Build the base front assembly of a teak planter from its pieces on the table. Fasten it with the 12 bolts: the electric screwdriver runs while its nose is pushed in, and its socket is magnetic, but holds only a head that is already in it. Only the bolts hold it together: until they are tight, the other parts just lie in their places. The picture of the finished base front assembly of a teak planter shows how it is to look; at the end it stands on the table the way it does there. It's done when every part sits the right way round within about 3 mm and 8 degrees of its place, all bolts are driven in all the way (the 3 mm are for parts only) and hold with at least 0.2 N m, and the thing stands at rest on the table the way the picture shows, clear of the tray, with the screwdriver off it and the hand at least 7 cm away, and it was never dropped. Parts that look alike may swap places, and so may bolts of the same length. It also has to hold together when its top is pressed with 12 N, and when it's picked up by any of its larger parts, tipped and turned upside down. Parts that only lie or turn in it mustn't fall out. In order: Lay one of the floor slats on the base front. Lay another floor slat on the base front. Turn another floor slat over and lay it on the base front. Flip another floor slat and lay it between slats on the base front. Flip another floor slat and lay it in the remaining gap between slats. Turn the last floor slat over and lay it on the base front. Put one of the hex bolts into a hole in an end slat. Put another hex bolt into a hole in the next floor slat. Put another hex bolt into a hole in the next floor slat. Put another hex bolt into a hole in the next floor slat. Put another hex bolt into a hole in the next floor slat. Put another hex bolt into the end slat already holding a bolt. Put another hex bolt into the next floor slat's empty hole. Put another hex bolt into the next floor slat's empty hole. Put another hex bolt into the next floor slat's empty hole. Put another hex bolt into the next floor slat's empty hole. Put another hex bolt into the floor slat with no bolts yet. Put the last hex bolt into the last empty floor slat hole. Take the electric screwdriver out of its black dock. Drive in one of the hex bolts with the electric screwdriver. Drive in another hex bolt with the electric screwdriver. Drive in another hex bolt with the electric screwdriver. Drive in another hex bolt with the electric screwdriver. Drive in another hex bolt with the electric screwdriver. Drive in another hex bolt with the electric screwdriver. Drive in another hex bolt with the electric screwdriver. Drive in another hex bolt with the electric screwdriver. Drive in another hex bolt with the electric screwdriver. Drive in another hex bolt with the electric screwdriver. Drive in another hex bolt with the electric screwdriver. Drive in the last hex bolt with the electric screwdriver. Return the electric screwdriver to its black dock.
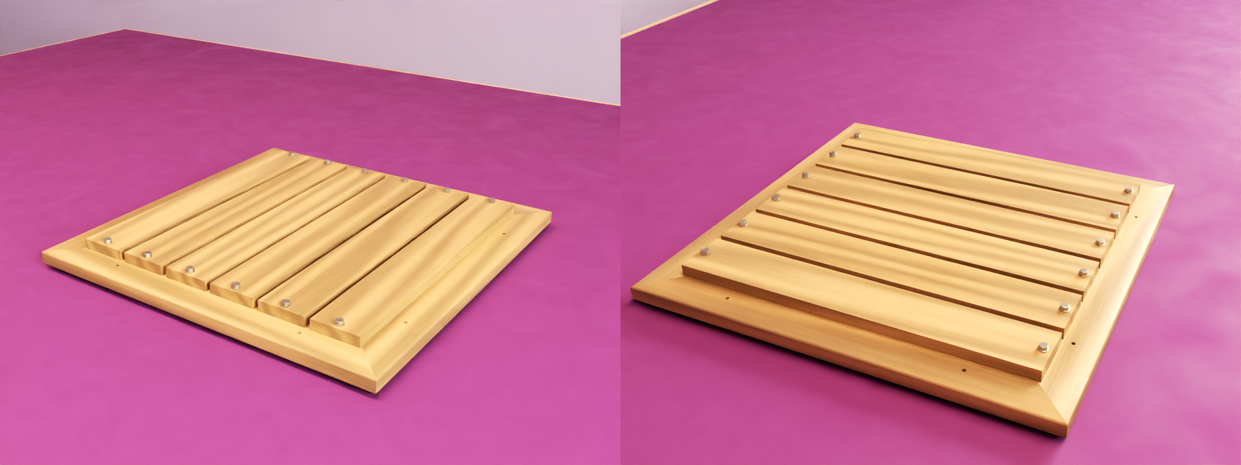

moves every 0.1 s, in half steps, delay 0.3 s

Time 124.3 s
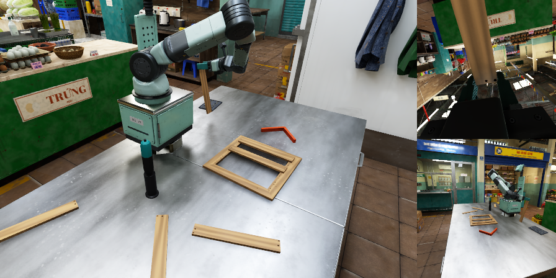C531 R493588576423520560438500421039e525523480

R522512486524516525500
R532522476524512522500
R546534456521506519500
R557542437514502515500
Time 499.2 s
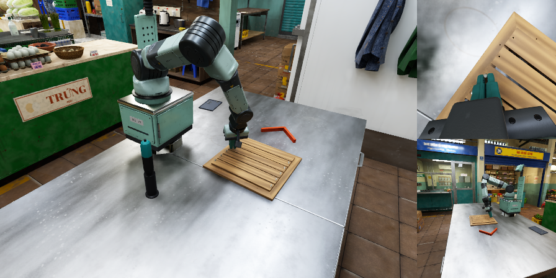C531 R531651483497592538599497517006e497532428

hold
hold
hold
hold
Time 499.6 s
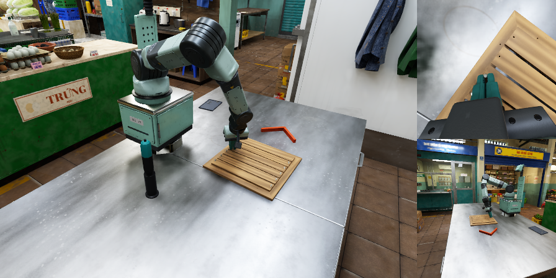C531 R531652483497592538599497517006e498532428

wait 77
R500502500
R500502500500500500514
R500500500500500500504
R500500500
hold
R500498500
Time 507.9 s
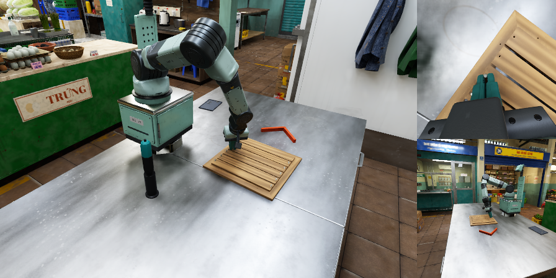C531 R531653483497592538599497517007e498533428

R499490502
R499482502
R500474500496498499500
R500466507491494499503
